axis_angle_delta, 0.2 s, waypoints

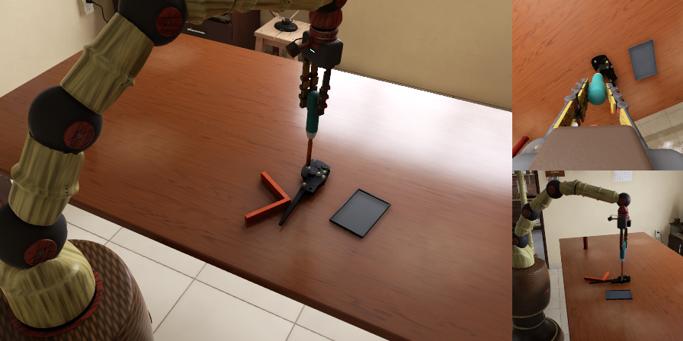R 739 81 237, -2 3 -100, 0 -100 -3, 36. Base. Camera 56 -720 901, 41 64 -65, 84 -54 0

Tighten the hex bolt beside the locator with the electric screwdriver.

position: 0.1 0.0 -0.2; gripper: 2.1
